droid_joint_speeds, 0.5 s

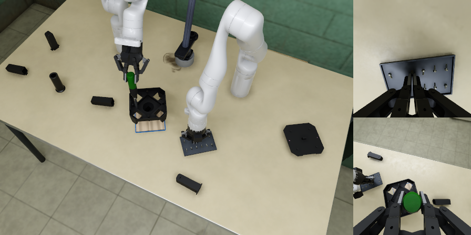R joints 6 10 -51 108 37 48 119, 419 -41 1069, 49 12 -86, 26 -97 1, 31. L joints 6 37 -9 120 13 24 125, 424 246 788, 0 0 -100, -51 86 0, 2. Camera 1017 433 1987, -47 -22 -85, -43 90 1

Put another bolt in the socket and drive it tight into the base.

[-0.03, -0.03, -0.02, -0.03, -0.05, 0.03, 0.06, 1.00, 0.00, 0.00, 0.00, 0.00, 0.00, 0.00, 0.00, 1.00]
